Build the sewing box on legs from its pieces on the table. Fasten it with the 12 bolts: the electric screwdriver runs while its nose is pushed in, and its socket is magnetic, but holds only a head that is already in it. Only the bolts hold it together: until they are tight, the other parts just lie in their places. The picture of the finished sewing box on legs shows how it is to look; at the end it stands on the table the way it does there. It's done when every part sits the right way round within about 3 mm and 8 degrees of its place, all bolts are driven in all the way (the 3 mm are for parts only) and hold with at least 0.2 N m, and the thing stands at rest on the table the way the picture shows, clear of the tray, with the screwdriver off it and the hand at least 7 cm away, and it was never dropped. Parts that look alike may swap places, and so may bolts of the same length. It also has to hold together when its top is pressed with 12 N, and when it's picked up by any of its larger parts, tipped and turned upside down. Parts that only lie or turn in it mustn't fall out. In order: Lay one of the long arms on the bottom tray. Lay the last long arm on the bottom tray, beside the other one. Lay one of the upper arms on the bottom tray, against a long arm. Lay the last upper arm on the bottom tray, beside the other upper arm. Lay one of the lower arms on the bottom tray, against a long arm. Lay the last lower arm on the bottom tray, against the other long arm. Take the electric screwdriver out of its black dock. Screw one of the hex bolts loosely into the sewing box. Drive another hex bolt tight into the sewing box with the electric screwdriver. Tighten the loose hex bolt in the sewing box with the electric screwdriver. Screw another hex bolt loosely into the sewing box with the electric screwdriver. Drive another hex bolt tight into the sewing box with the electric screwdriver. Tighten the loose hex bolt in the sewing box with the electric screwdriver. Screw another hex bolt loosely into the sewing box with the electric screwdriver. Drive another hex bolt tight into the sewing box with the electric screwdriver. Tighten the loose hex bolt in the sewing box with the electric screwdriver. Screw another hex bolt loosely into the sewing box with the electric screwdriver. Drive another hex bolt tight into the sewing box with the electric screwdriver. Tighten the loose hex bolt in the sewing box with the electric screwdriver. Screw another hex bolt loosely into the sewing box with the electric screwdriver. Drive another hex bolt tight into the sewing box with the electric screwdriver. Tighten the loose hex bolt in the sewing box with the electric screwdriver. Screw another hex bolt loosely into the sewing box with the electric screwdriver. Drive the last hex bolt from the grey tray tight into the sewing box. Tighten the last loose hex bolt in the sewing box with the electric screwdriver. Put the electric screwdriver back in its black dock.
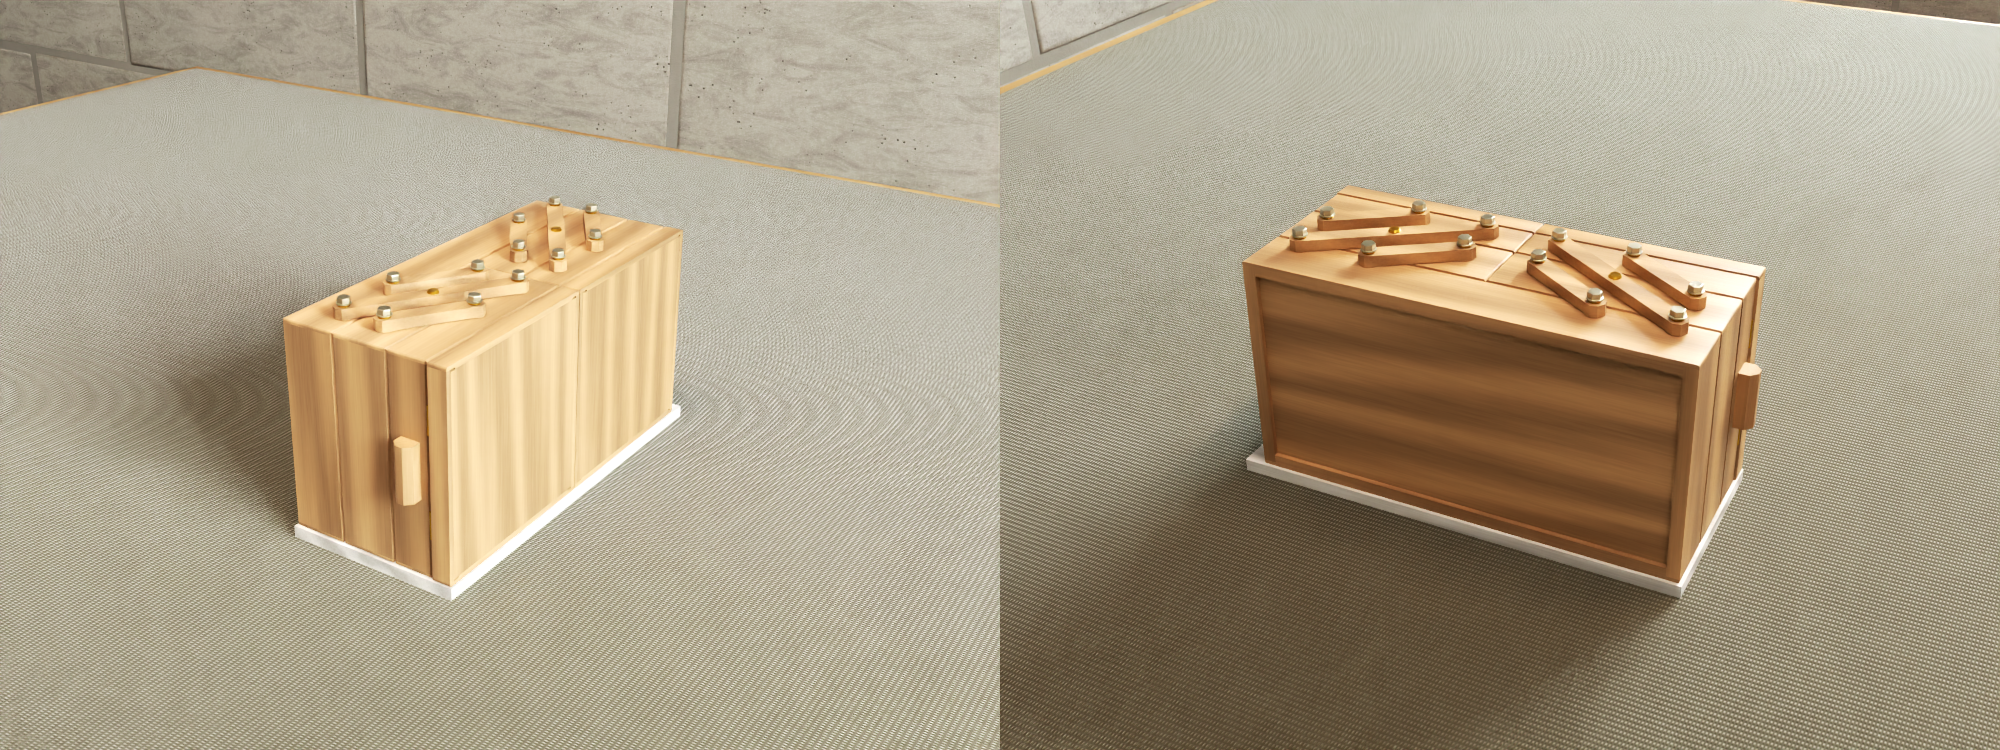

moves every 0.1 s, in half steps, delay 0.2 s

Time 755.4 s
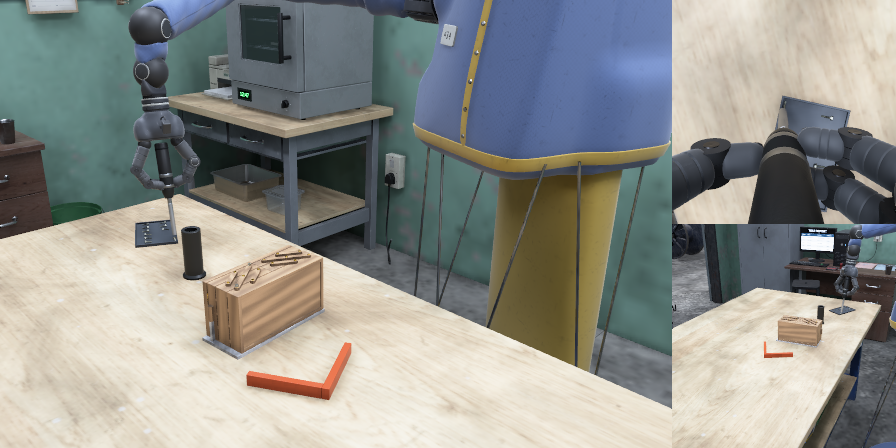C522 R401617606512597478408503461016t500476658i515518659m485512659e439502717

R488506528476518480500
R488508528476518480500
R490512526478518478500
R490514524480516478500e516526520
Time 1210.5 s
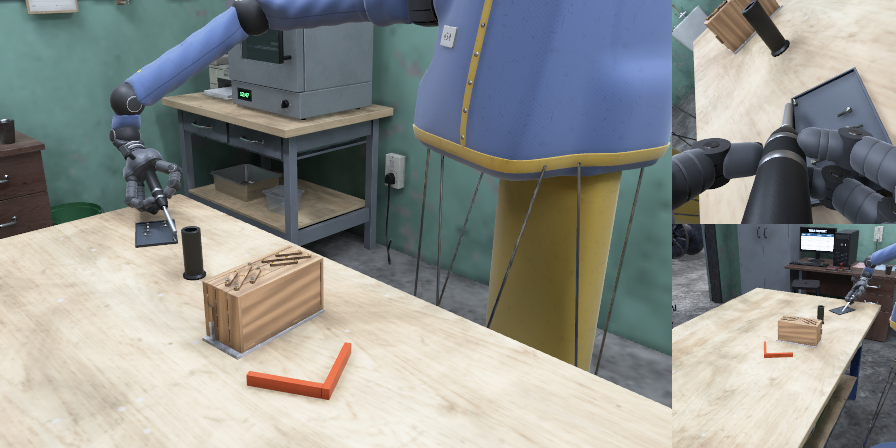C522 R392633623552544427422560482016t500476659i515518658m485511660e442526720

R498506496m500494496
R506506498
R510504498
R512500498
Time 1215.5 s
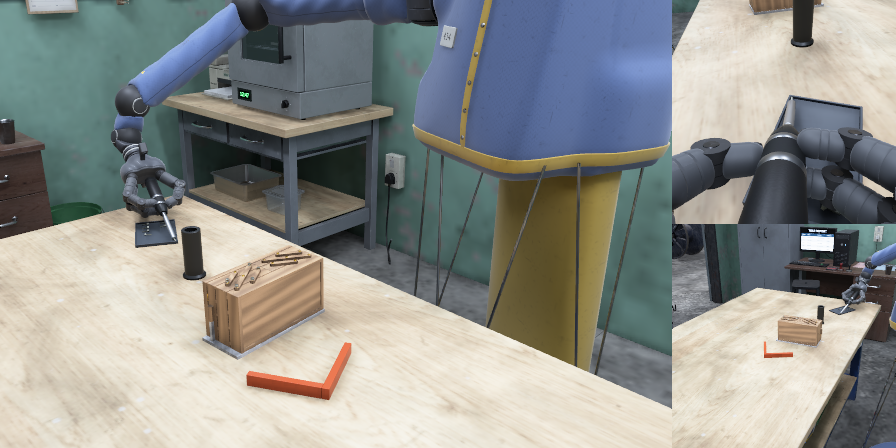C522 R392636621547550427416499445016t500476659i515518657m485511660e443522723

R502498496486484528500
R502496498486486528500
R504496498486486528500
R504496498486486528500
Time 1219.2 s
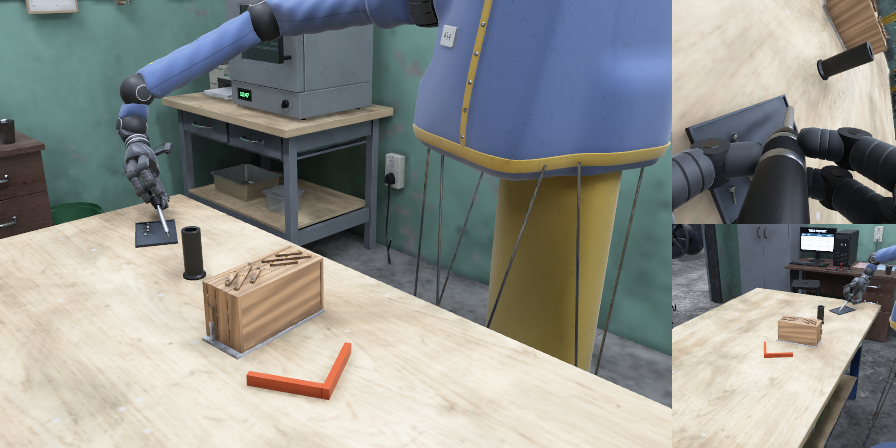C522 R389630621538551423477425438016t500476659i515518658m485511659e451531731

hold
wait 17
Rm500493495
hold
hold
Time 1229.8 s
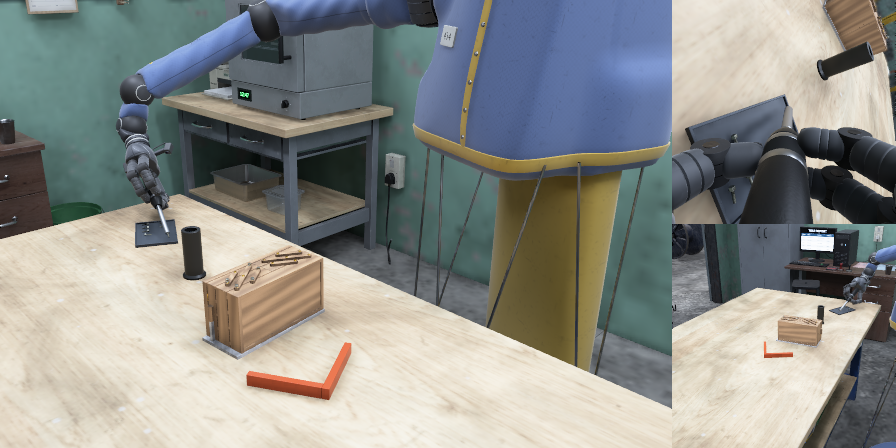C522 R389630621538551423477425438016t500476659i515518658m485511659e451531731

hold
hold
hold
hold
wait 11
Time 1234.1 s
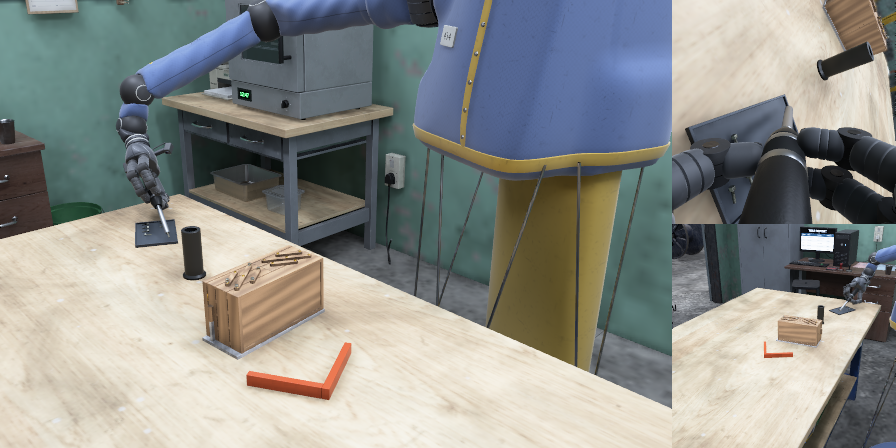C522 R389630621538551423477425438016t500476659i515518658m485511659e451531731

R504468496506500502500
R506440494508500506500
R506416492512500508500
R508402492516498508500
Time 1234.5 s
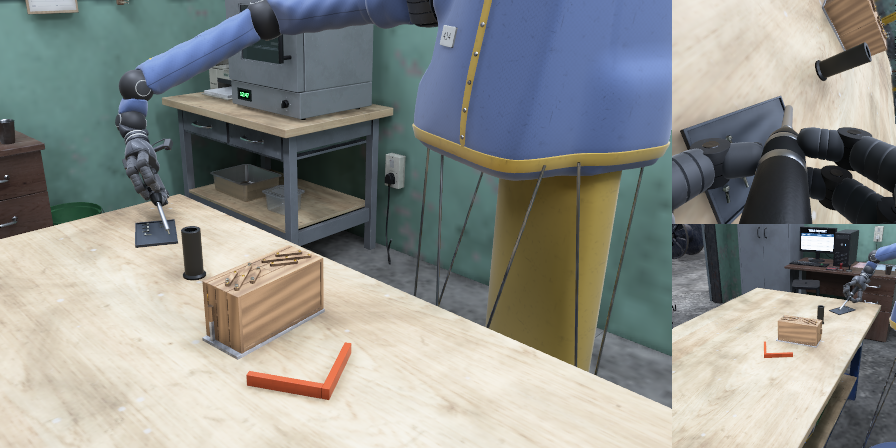C522 R390623620537556426479427435016t500476659i515518658m485511660e452528733

R508396486516498508500e500450506
R510398480518498508500
R518402468520498508500
R527412452520498510500
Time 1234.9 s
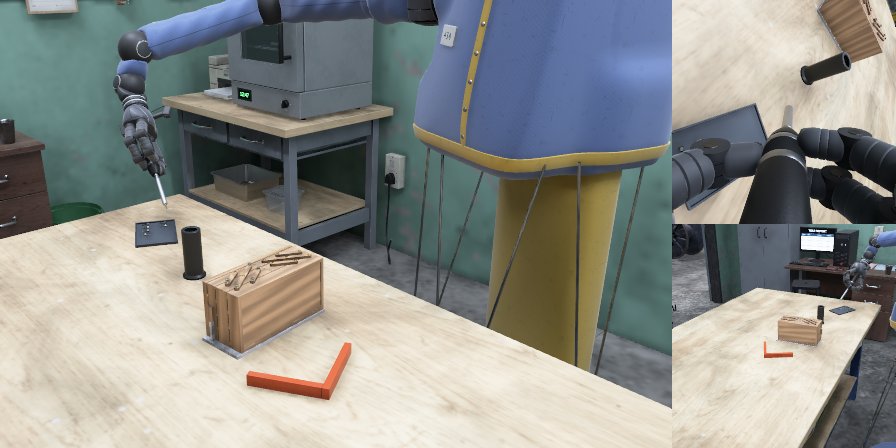C522 R391604618534565432483433427016t500476659i515518658m485511660e454518737

R535426437520498510500
R543438425518498510500e474472470
R547454417518498510500
R549468413518500508500
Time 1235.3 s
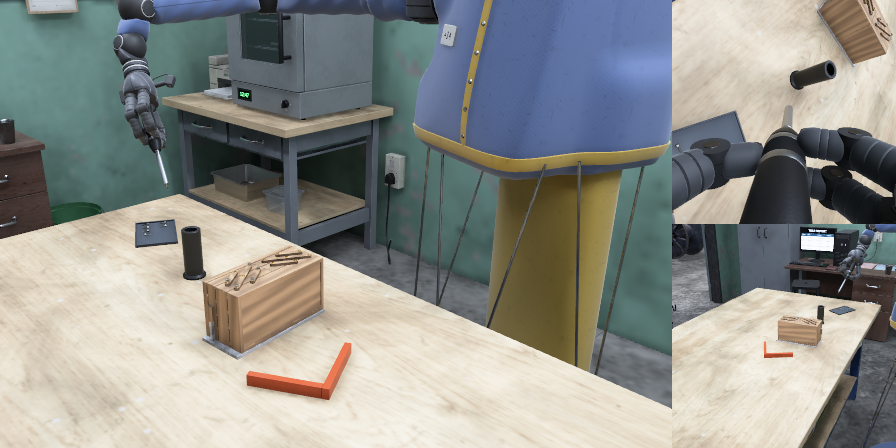C522 R397589605528577443489443418016t500476659i515518658m485511659e451511733

R549480411516500508500e461488447
R549482411516498508500
R549482411516498508500
R549482409516500508500e453478423
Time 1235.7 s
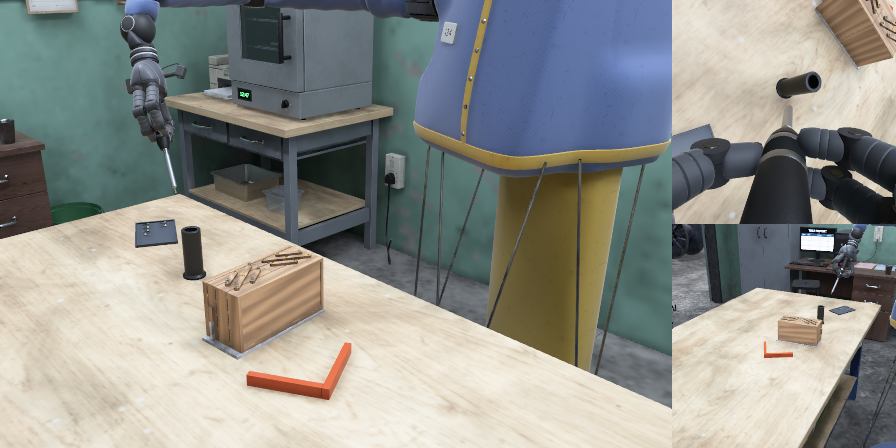C522 R409584584523586455493455411016t500476659i515518658m485511659e442507721

R551486409516500508500
R551486411516498508500
R551484411514498508500e455474401
R553486411514500508500e462452395
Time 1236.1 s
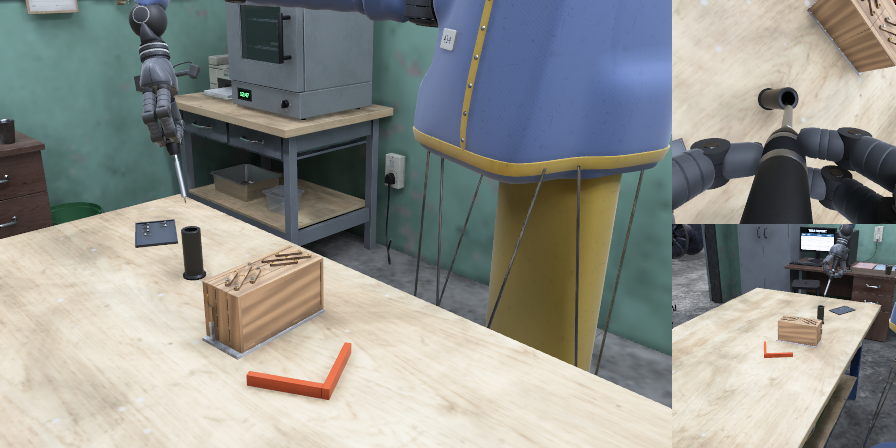C522 R418582567518591464496464407016t500476659i515518658m485511659e431503702

R551486409516500508500e468438386
R551488409516498508500e474428376
R549484409516498508500e482426374
R549484411514500510500
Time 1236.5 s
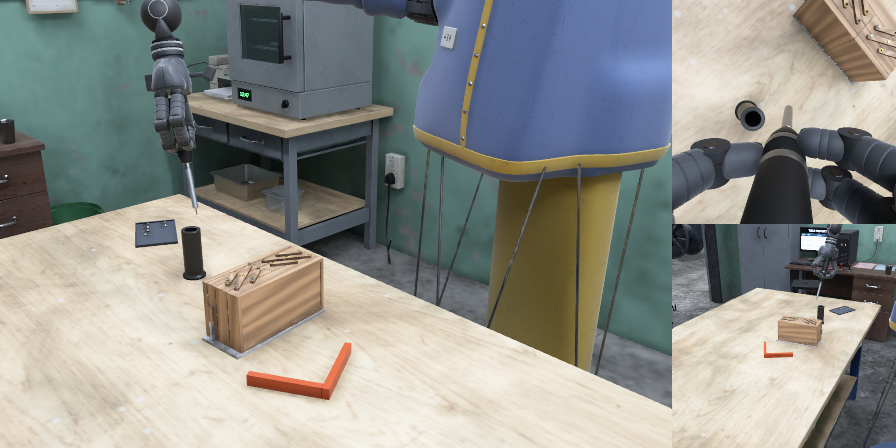C522 R428581548513596475498475403016t500476659i515518658m485511659e424490676

R551494413516500508500e490466366
R549488411514500508500e498456360
R549492411514498508500e512436358
R549492413514498508500e522440360
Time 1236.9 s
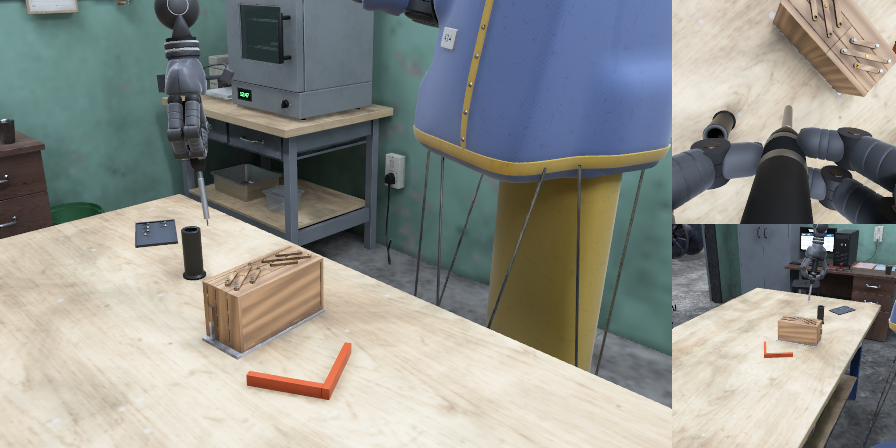C522 R438579528507599486499486401015t500476659i515518658m485511659e422478646

R549492413516500508500
R549494413516500508500e532472358
R547498415514498508500e548450361
R543502425514498510500e554452373
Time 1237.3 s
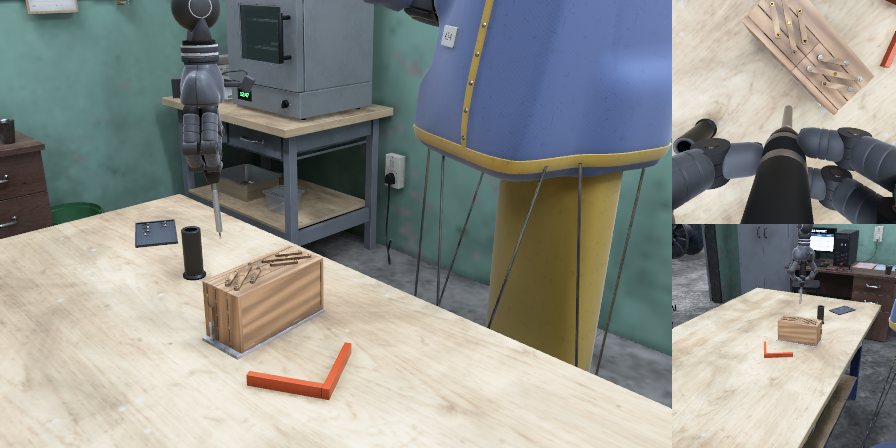C522 R448579509501600498501498400015t500476659i515518658m485511659e428468615

R533510444510500508500e547466401
R520518468508500504500e539474433
R508512488
R504502498500500502500
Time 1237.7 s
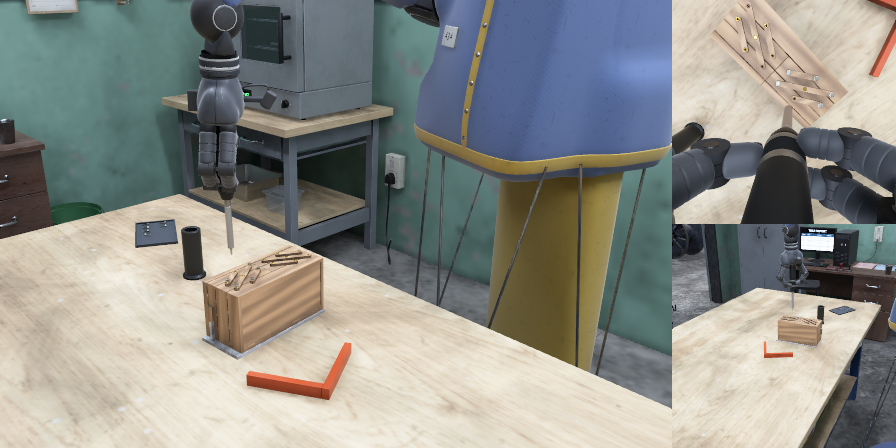C522 R455582497496600507501507400015t500476659i515518658m485511659e439458592

R502496500
hold
hold
hold
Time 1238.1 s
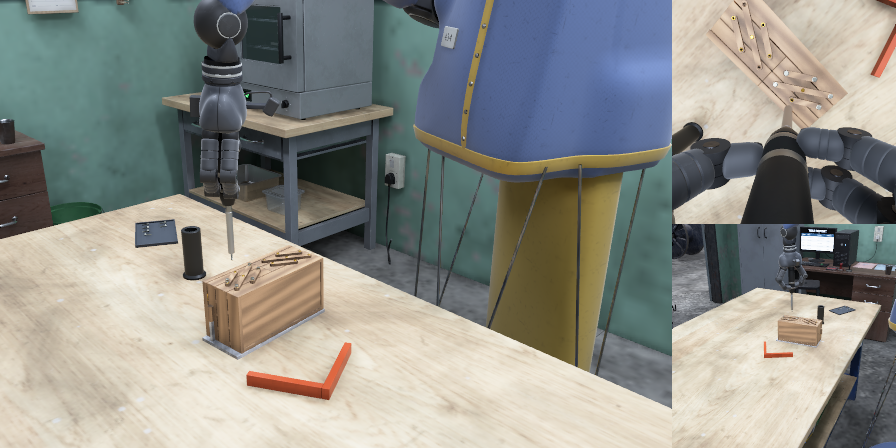C522 R455582497496600507501507400015t500476659i515518658m485511659e439458591

hold
hold
hold
hold
hold
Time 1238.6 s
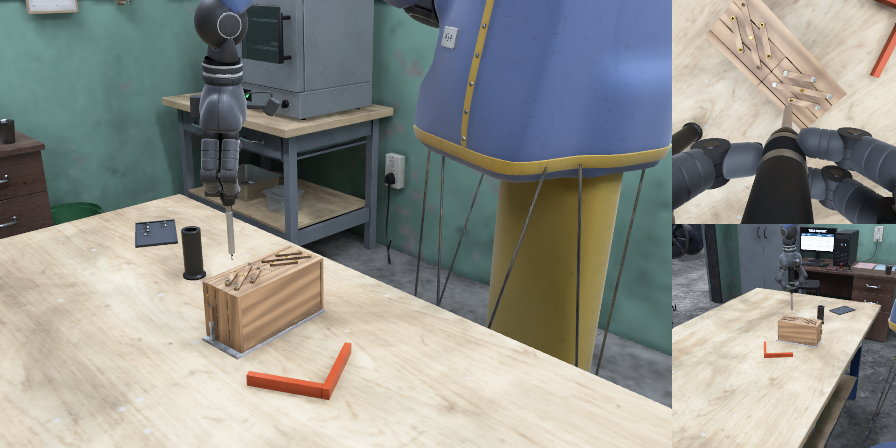C522 R455582497496600507501507400015t500476659i515518658m485511659e439458591

hold
hold
hold
hold
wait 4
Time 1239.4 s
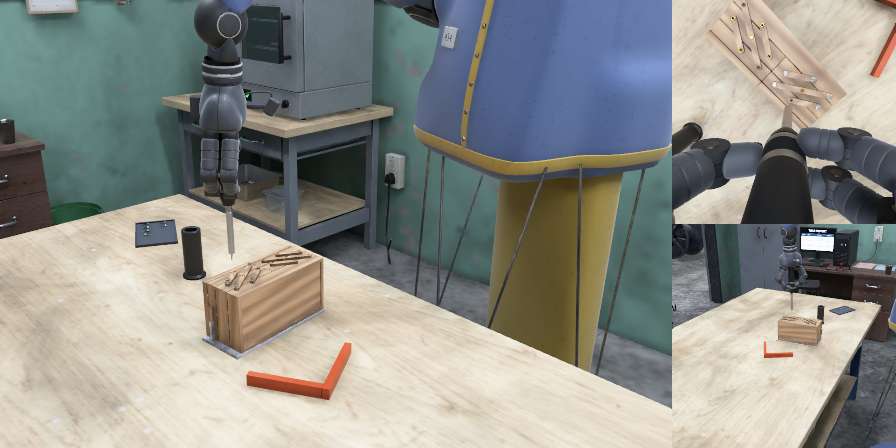C522 R455582497496600507501507400015t500476659i515518658m485511659e439458591

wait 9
Rt500512495
hold
hold
hold
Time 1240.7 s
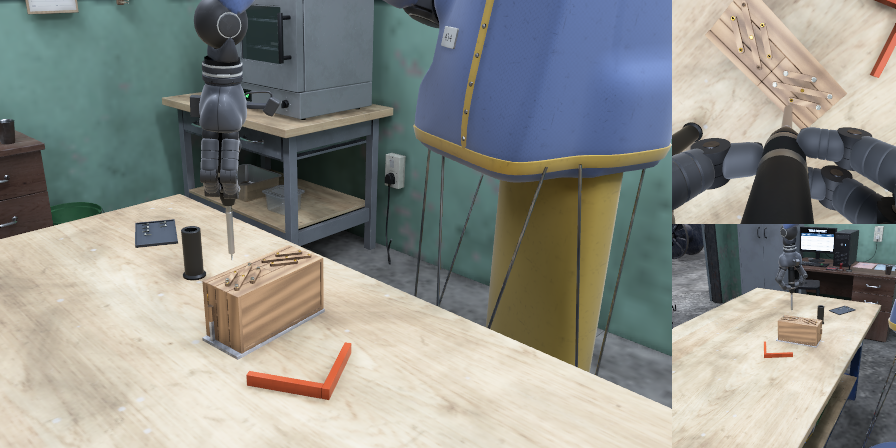C522 R455582497496600507501507400015t500476659i515518658m485511659e439458591

hold
hold
hold
hold
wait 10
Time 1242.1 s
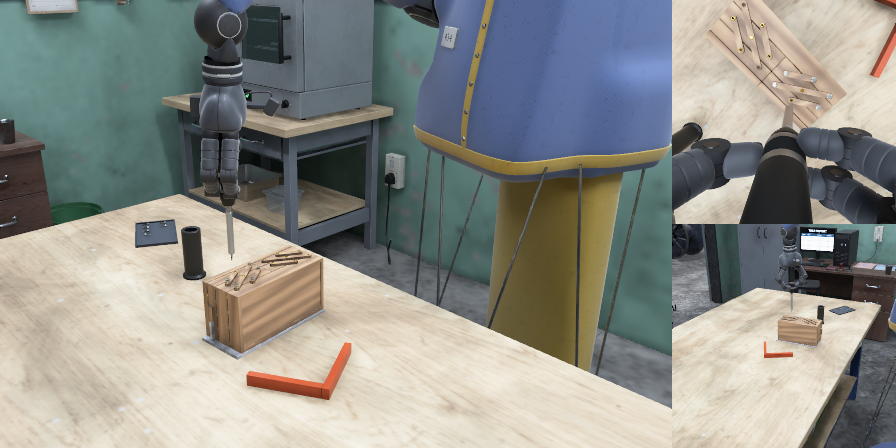C522 R455582497496600507501507400015t500476659i515518658m485511660e439458591

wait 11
Rt500512494
hold
hold
hold
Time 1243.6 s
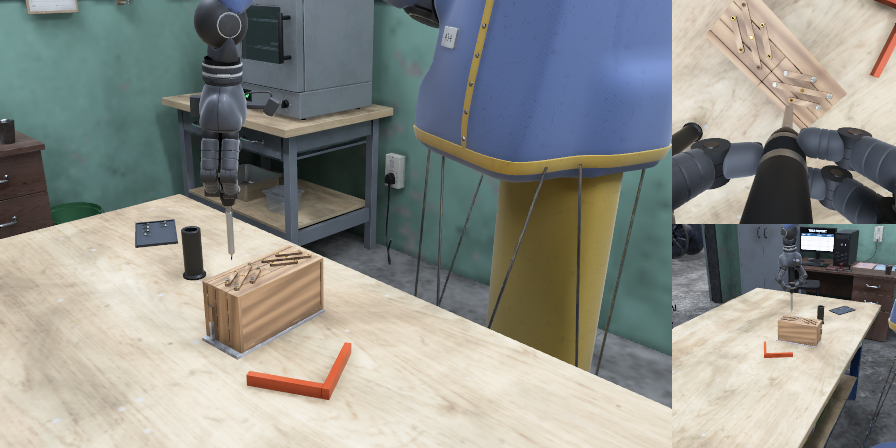C522 R455582497496600507501507400015t500476659i515518658m485511660e439458591

hold
hold
hold
hold
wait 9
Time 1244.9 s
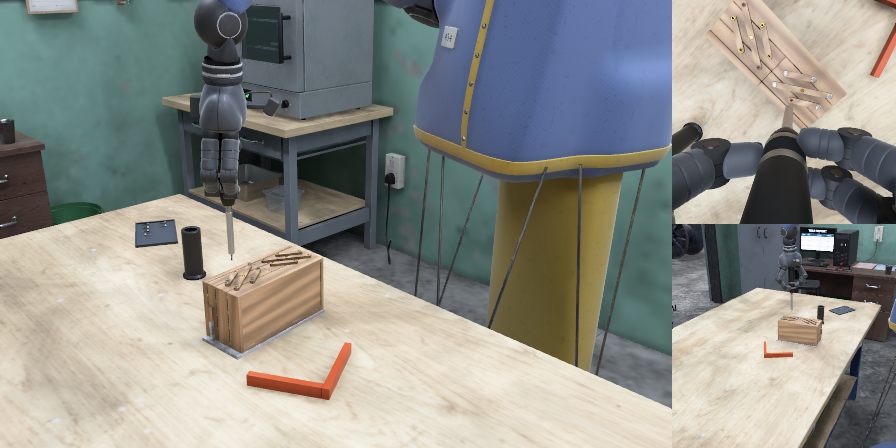C522 R455582497496600507501507400015t500476659i515518658m485511660e439458591

hold
hold
hold
hold
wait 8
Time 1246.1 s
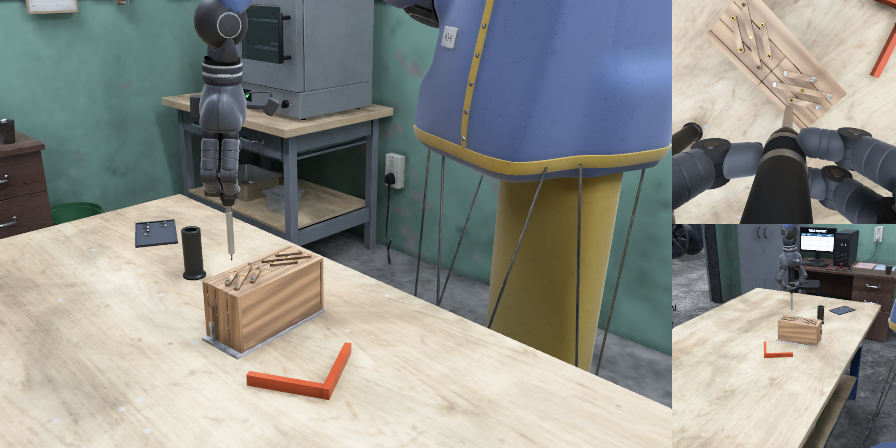C522 R455582497496600507501507400015t500476659i515518658m485511660e439458591

hold
hold
hold
hold
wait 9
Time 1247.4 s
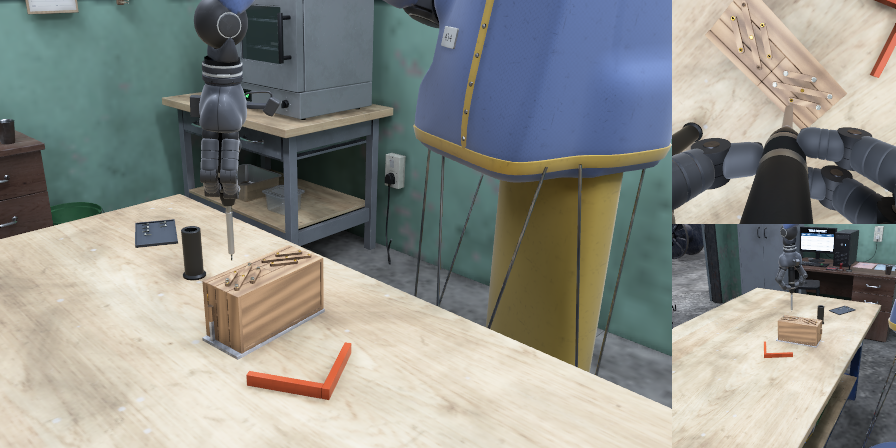C522 R455582497496600507501507400015t500476659i515518658m485511660e439458591

hold
hold
hold
hold
hold
Rm500495497
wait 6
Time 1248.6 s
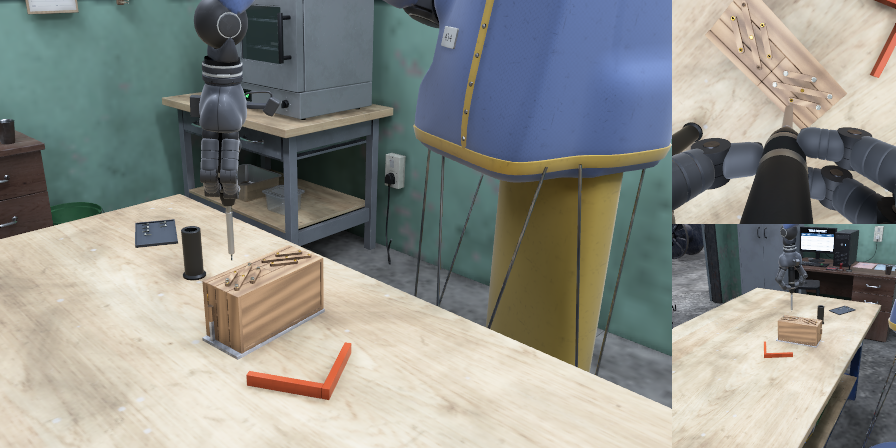C522 R455582497496600507501507400015t500476659i515518658m485511660e439458591

hold
hold
hold
hold
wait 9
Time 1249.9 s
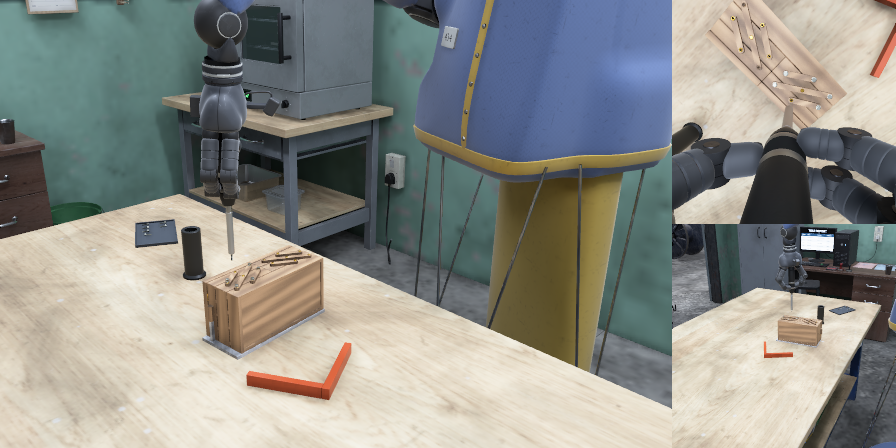C522 R455582497496600507501507400015t500476659i515518658m485511660e439458591

hold
hold
hold
hold
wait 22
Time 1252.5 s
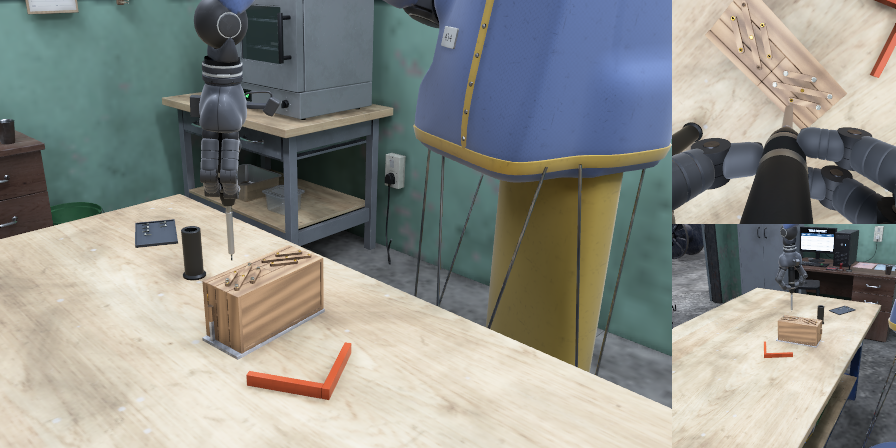C522 R455582497496600507501507400015t500476659i515518658m485511660e439458591

hold
hold
hold
hold
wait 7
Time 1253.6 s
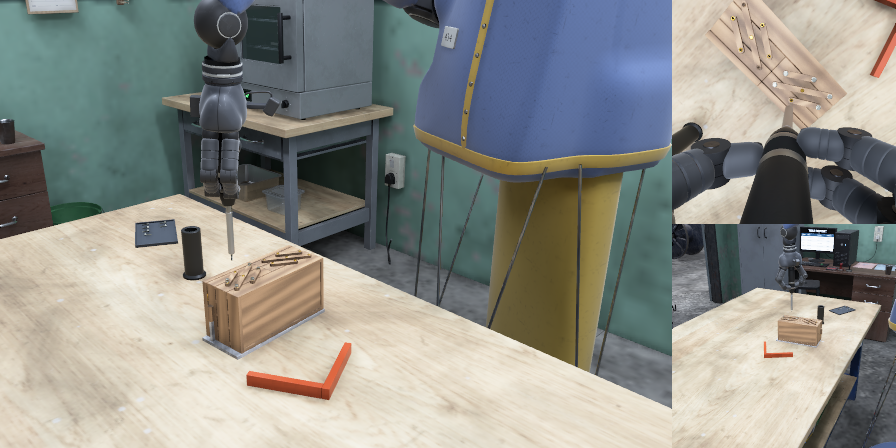C522 R455582497496600507501507400015t500476659i515518658m485511660e439458591

hold
hold
hold
hold
hold
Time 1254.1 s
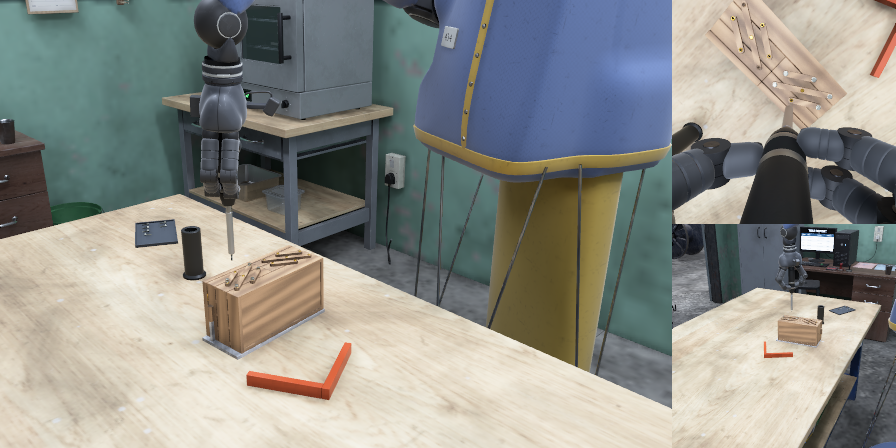C522 R455582497496600507501507400015t500476659i515518658m485511660e439458591

hold
hold
hold
hold
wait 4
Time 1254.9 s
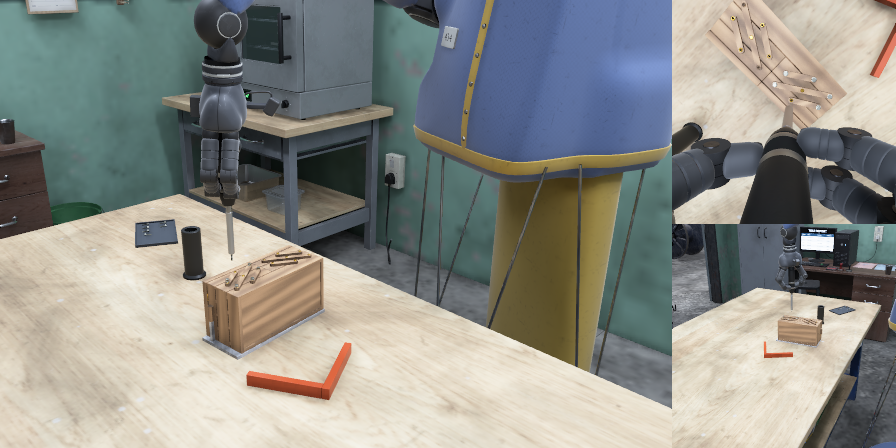C522 R455582497496600507501507400015t500476659i515518658m485511660e439458591

hold
hold
hold
Ri500486492
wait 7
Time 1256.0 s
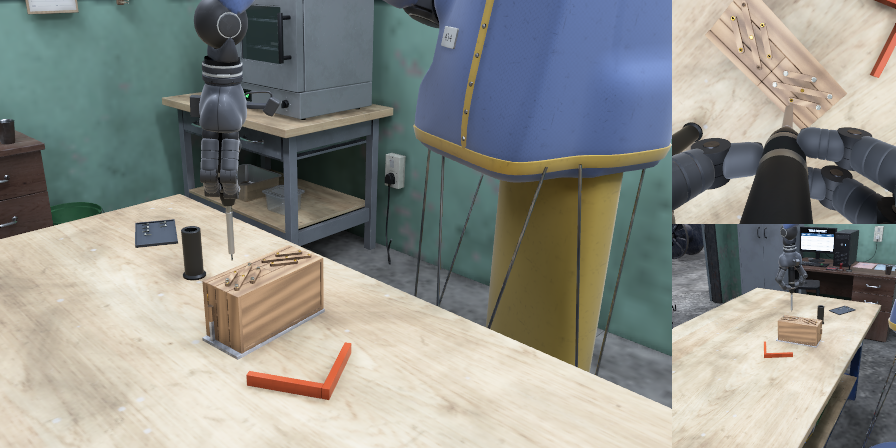C522 R455582497496600507501507400015t500476659i515518658m485511660e439458591

hold
hold
hold
hold
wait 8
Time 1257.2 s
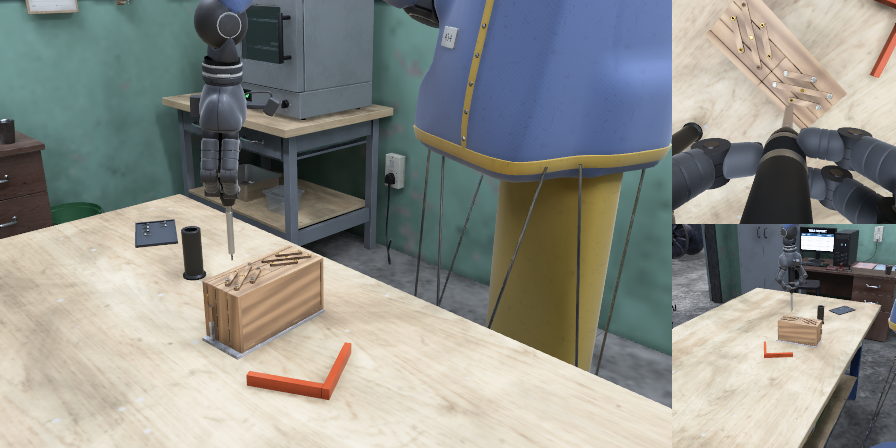C522 R455582497496600507501507400015t500476659i515518658m485511660e439458591

hold
hold
hold
hold
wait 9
